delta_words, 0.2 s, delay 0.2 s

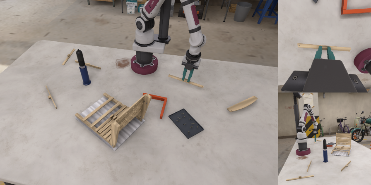R 246 683 792, -3 100 9, -90 -6 43, 17. Camera 765, 0 70 71, 100 1 0

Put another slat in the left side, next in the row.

R left 87 up 7 near 49 ccw 16 close 4
